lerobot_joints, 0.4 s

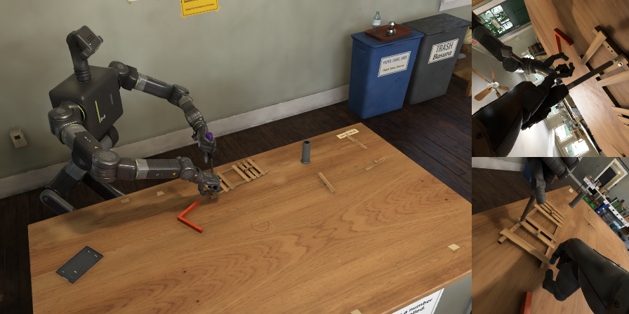R joints 84 34 -103 73 97 -34 -15, 594 -137 801, 0 0 -100, 66 75 0, 4, tips 18 34 106, 18 60 108, 7 44 74, -10 40 66, -21 39 59. L joints 55 30 -63 96 -142 24 117, 609 -1 934, 95 -16 -27, 18 98 6, 0, tips 64 -96 79, 21 -30 75, 5 -27 64, -11 -26 61, -29 -45 74. Torso joints 272. Base. Camera 1118 -1407 2001, -24 77 -59, 96 27 -5
{"right_j1.pos": 83.7, "right_j2.pos": 34.4, "right_j3.pos": -102.6, "right_j4.pos": 72.9, "right_j5.pos": 96.9, "right_j6.pos": -34.1, "right_j7.pos": -14.9, "right_grip.pos": 4, "right_thumb_x.pos": 17.6, "right_thumb_y.pos": 33.6, "right_thumb_z.pos": 106.4, "right_index_x.pos": 18.2, "right_index_y.pos": 60.4, "right_index_z.pos": 108.3, "right_middle_x.pos": 6.6, "right_middle_y.pos": 43.8, "right_middle_z.pos": 73.9, "right_ring_x.pos": -9.9, "right_ring_y.pos": 40.5, "right_ring_z.pos": 66.3, "right_little_x.pos": -21.1, "right_little_y.pos": 39.2, "right_little_z.pos": 59.2, "left_j1.pos": 55.4, "left_j2.pos": 30.1, "left_j3.pos": -63.3, "left_j4.pos": 96.3, "left_j5.pos": -141.9, "left_j6.pos": 23.9, "left_j7.pos": 117.3, "left_grip.pos": 0, "left_thumb_x.pos": 64.4, "left_thumb_y.pos": -96.4, "left_thumb_z.pos": 78.8, "left_index_x.pos": 21.1, "left_index_y.pos": -30.0, "left_index_z.pos": 74.9, "left_middle_x.pos": 4.8, "left_middle_y.pos": -27.0, "left_middle_z.pos": 63.7, "left_ring_x.pos": -10.8, "left_ring_y.pos": -25.8, "left_ring_z.pos": 60.5, "left_little_x.pos": -28.9, "left_little_y.pos": -45.2, "left_little_z.pos": 74.3, "t1.pos": 271.9, "forward.pos": 0.0, "left.pos": 0.0, "turn_left.pos": 0.0}

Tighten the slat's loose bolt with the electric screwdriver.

{"right_j1.pos": 83.5, "right_j2.pos": 34.3, "right_j3.pos": -102.6, "right_j4.pos": 72.8, "right_j5.pos": 96.9, "right_j6.pos": -34.1, "right_j7.pos": -15.1, "right_grip.pos": 4, "right_thumb_x.pos": 17.5, "right_thumb_y.pos": 33.8, "right_thumb_z.pos": 106.3, "right_index_x.pos": 18.1, "right_index_y.pos": 60.4, "right_index_z.pos": 108.3, "right_middle_x.pos": 6.6, "right_middle_y.pos": 43.9, "right_middle_z.pos": 74.1, "right_ring_x.pos": -9.9, "right_ring_y.pos": 40.5, "right_ring_z.pos": 66.4, "right_little_x.pos": -20.9, "right_little_y.pos": 39.2, "right_little_z.pos": 59.2, "left_j1.pos": 55.4, "left_j2.pos": 30.1, "left_j3.pos": -64.1, "left_j4.pos": 95.4, "left_j5.pos": -141.8, "left_j6.pos": 23.0, "left_j7.pos": 117.3, "left_grip.pos": 0, "left_thumb_x.pos": 64.2, "left_thumb_y.pos": -96.0, "left_thumb_z.pos": 79.8, "left_index_x.pos": 21.3, "left_index_y.pos": -29.9, "left_index_z.pos": 71.7, "left_middle_x.pos": 5.1, "left_middle_y.pos": -28.5, "left_middle_z.pos": 62.0, "left_ring_x.pos": -10.7, "left_ring_y.pos": -26.9, "left_ring_z.pos": 57.6, "left_little_x.pos": -28.9, "left_little_y.pos": -45.1, "left_little_z.pos": 74.0, "t1.pos": 272.8, "forward.pos": 0.0, "left.pos": -0.1, "turn_left.pos": 0.0}
